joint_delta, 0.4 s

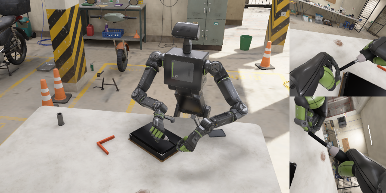R joints 52 6 -60 79 -6 -55 17, 655 38 164, 66 -24 -71, 64 68 36, 0, tips 35 63 103, 20 37 69, 6 35 69, -9 32 64, -22 32 59. L joints 35 42 -41 91 61 -40 62, 581 155 111, 11 -79 -61, -96 -24 13, 0, tips 17 -39 106, 19 -52 108, 7 -45 63, -10 -43 56, -22 -42 51. Torso joints 414. Base. Camera 1828 588 1147, -79 -40 -47, -45 89 -1

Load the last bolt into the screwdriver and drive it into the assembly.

R500499500500498497501500t500502499i499508489m499512490r499510485l502509492 L501500500501498499502503t500505500i499491500m500501506r500501503l501502506 B500500500
